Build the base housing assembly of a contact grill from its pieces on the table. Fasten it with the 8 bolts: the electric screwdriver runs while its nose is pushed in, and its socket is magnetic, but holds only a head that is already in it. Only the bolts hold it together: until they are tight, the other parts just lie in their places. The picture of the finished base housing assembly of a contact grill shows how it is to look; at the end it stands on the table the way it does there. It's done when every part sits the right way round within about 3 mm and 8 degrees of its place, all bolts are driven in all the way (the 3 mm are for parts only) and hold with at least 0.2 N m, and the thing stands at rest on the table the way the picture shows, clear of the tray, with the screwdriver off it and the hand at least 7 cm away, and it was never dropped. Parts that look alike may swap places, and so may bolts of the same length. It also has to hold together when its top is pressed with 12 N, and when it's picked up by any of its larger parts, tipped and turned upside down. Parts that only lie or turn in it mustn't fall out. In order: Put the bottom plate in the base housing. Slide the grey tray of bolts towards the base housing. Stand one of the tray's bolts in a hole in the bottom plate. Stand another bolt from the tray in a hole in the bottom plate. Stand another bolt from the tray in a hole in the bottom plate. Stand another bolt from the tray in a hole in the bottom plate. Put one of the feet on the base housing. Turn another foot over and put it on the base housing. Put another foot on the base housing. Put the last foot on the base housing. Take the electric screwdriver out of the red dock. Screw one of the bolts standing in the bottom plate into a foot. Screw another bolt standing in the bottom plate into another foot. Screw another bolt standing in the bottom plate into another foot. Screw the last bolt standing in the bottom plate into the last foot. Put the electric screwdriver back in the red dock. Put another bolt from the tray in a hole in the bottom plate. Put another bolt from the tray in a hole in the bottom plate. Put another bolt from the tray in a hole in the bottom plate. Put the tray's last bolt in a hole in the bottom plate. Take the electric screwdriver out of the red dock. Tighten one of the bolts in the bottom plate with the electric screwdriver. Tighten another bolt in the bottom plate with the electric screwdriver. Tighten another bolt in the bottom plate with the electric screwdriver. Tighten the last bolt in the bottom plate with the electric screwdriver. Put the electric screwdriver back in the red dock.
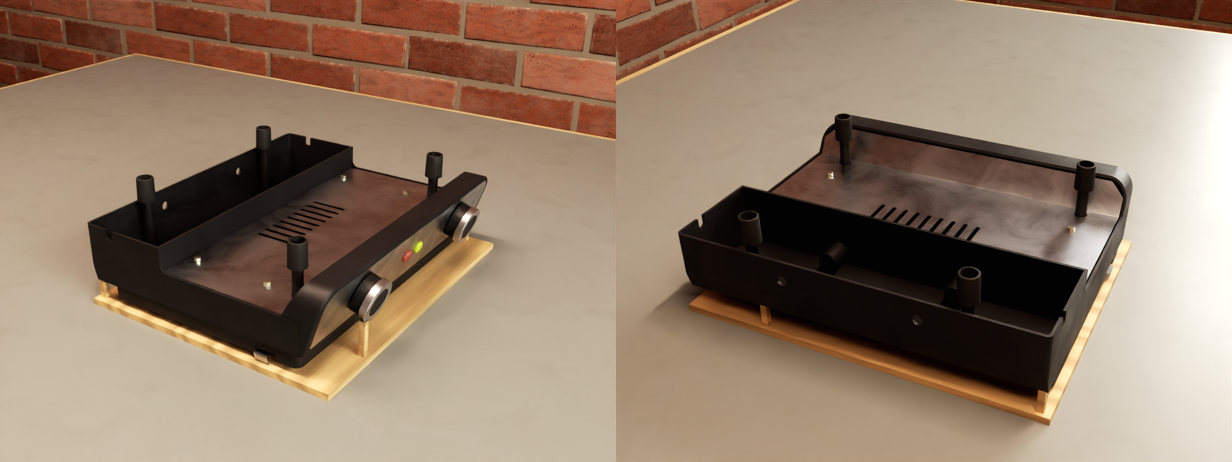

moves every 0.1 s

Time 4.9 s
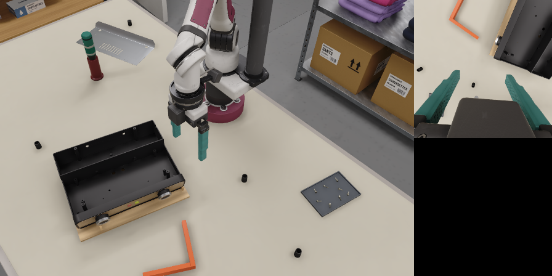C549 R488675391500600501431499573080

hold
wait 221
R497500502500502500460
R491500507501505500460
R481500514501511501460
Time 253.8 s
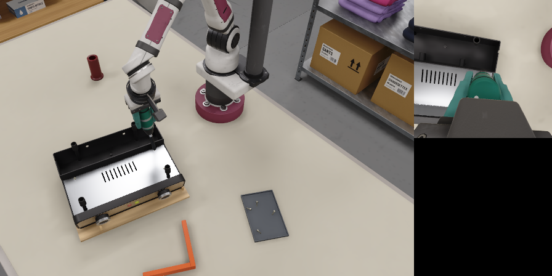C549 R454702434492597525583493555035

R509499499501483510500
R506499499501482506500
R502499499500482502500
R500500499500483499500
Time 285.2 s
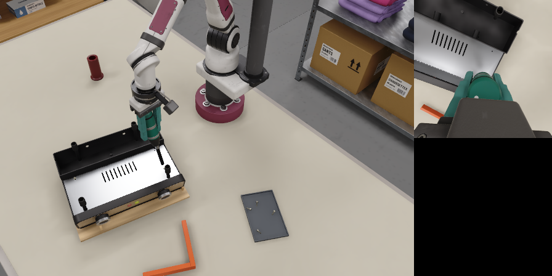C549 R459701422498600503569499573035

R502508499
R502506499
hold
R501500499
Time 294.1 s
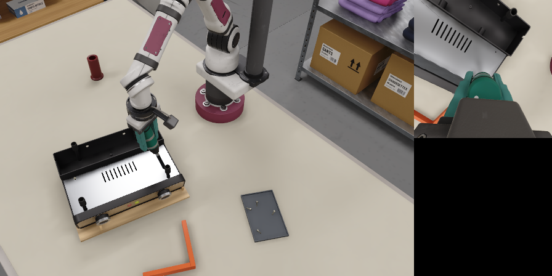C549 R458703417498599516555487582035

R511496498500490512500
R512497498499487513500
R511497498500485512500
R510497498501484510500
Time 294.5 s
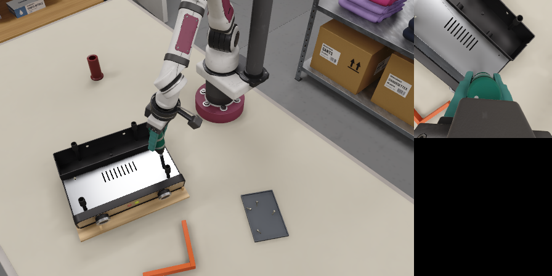C549 R463702416477596514540497592035

R507498498500483507500
R504499499500482503500
R501500499500482500500
R500500499501484500500
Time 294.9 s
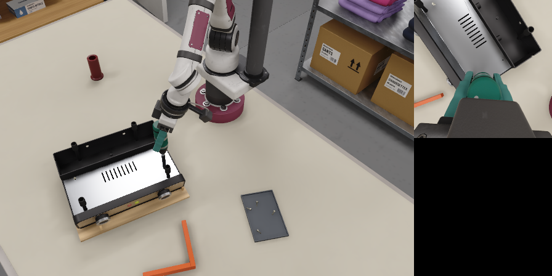C549 R465702415470595506516498599035

R500500500500494500500
R501500501500507500500
R501500501500516500500
R501500501500519500500
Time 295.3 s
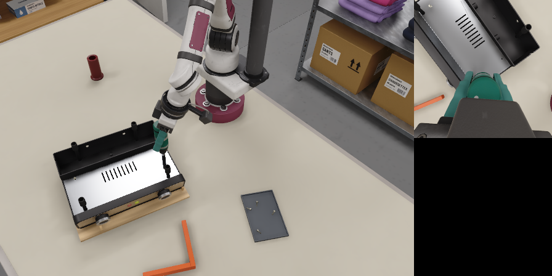C549 R465702415470595509523498597035

R500500500500509500500
R499500499500491500500
R499500499500479500500
R499500498500475500500
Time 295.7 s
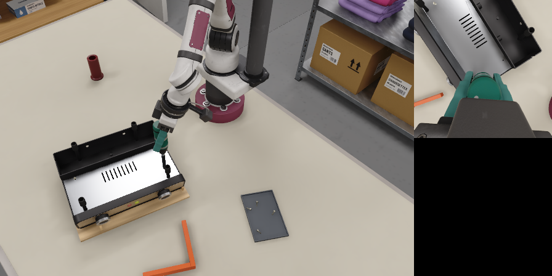C549 R465702415470595506513498599035

R500500498500475500500
R500500498500475500500
R500500499500474500500
R500499499500474499500
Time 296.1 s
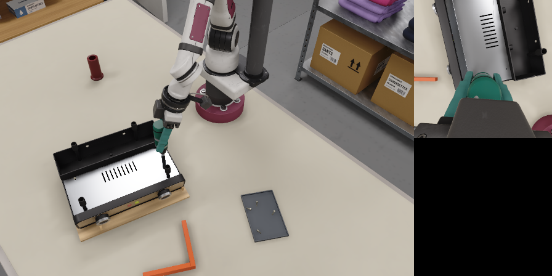C549 R466702414470595494476499597035

R500499498500475500500
R500499498500475500500
R500499498500475500500
R501499499500475500500
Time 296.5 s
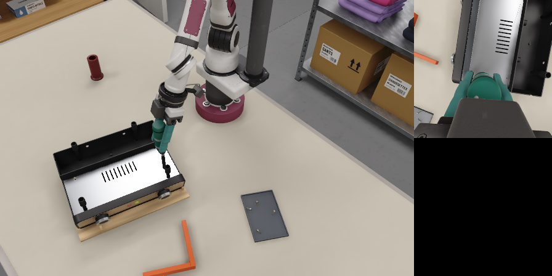C549 R466702413474595484444499583035

R502499499500475501500
R502499498500474501500
R501499498500474500500
R501499499500474500500
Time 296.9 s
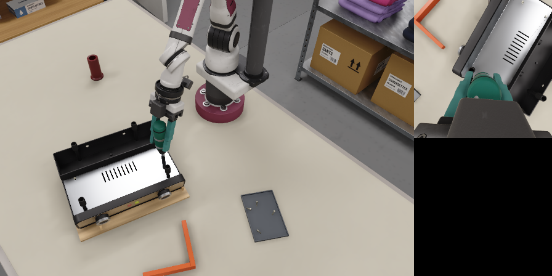C549 R467702413481595475418499557035

R501499499500475501500
R502499499500475501500
R502499499500474500500
R502499500500474500500
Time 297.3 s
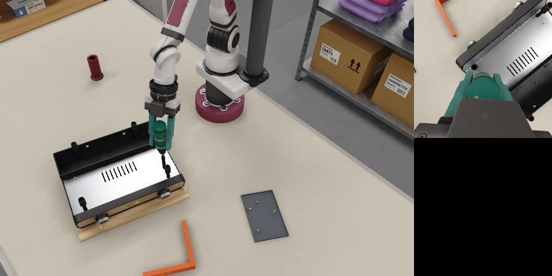C549 R468702413491595470403498524035

R501499500500474500500
R501499500500474501500
R501496500500481501500
R501490500500491500500
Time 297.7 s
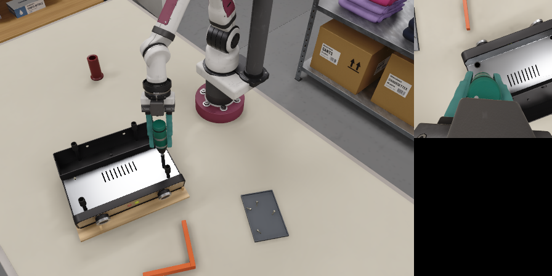C549 R469701413500595469400498494035

R500486500
R500485501
R500488501
hold
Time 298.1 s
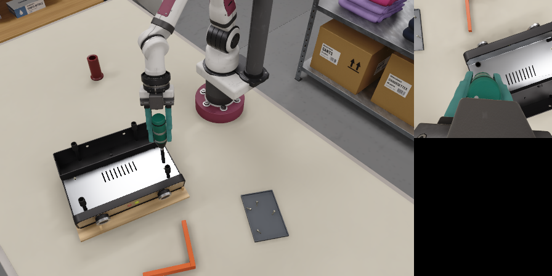C549 R469696414500595469400498493035

hold
hold
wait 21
R498499499502503500500
R496500498503509498500
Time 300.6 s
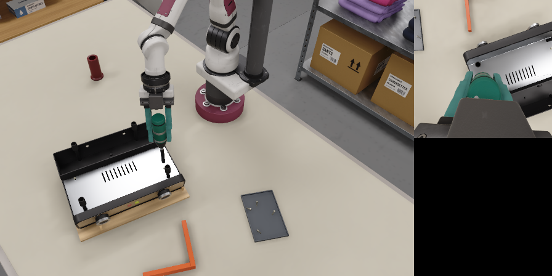C549 R468695413500595469400498495035

R493502498505516497500
R490502497506522495500
R488501496507525494500
R488501496507526493500
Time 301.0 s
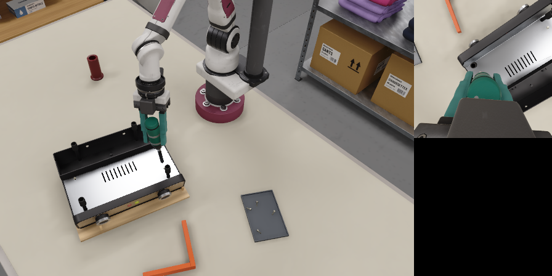C549 R464696412499598478403504523035

R488502497506526493500
R489502497505525492500
R491502497504521493500
R493501497503516495500
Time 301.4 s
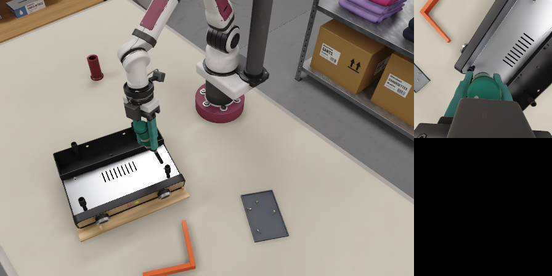C549 R459697410504599486417511555035

R495500498501509497500
hold
hold
R500499500500500501500
